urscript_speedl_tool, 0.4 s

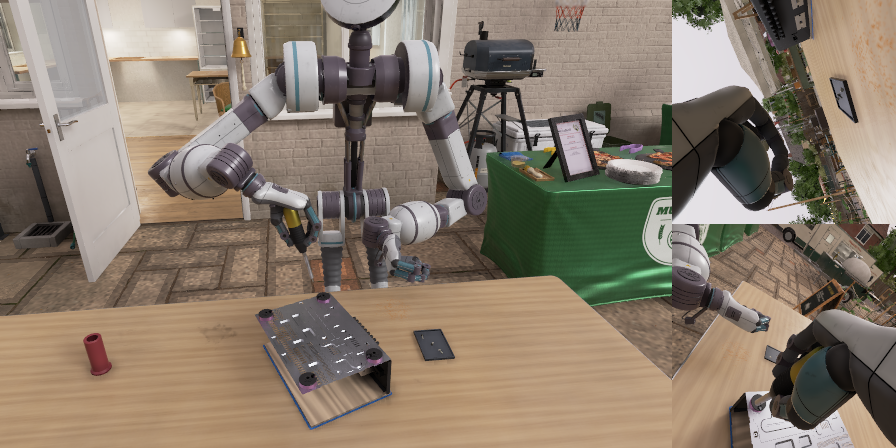R -99 504 1009, 17 98 -1, 98 -17 -5, 24, tips 21 34 153, 35 77 154, 8 80 154. L 259 654 1068, 87 16 -46, 44 16 89, 0, tips 24 -51 133, 28 -65 135, 9 -54 87. Base. Camera 782, 0 42 91, 100 1 0

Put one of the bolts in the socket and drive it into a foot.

speedl(in_tool([0.000, 0.000, 0.000, 0.00, 0.00, 0.00]), a=5) # right
rq_move(234) # right
set_thumb([0.000, 0.000, 0.000]) # right
set_index([0.000, 0.000, 0.000]) # right
set_middle([0.000, 0.000, 0.000]) # right
speedl(in_tool([-0.022, -0.031, 0.008, 0.17, 0.27, 0.05]), a=5) # left
rq_move(255) # left
set_thumb([0.000, 0.000, 0.000]) # left
set_index([0.000, 0.000, 0.000]) # left
set_middle([0.000, 0.000, 0.000]) # left
set_base([0.000, 0.000, 0.000])
